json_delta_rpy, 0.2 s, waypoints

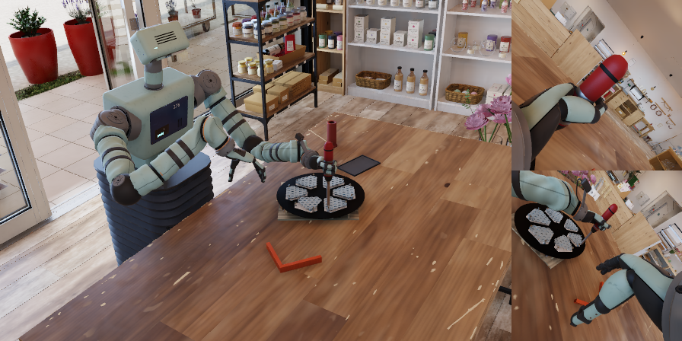R 542 -100 217, 1 0 -100, 82 57 1, 81, tips 13 -11 103, 18 87 105, 3 89 105. L 725 72 202, 50 -86 5, -86 -50 10, 0, tips 30 -54 86, 17 -31 58, 4 -31 56. Base. Camera 1442 -1170 1007, -55 68 -48, 80 60 -7

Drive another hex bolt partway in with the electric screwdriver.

{"right": {"position": {"x": -0.3, "y": 0.0, "z": 0.2}, "thumb": {"thumb_x": 0.1, "thumb_y": -0.1, "thumb_z": 0.0}, "index": {"index_x": 0.0, "index_y": 1.4, "index_z": -0.8}, "middle": {"middle_x": 0.0, "middle_y": 0.2, "middle_z": 0.0}}, "left": {"position": {"x": -0.4, "y": 2.1, "z": -3.7}, "rotation": {"roll": 0.4, "pitch": 0.4, "yaw": 0.0}, "thumb": {"thumb_x": -1.3, "thumb_y": -2.0, "thumb_z": -0.5}, "index": {"index_x": 1.6, "index_y": -7.7, "index_z": -10.2}, "middle": {"middle_x": 0.9, "middle_y": -8.1, "middle_z": -7.9}}, "base": {"forward": 0.2, "left": -0.2, "turn_left": 0.0}}
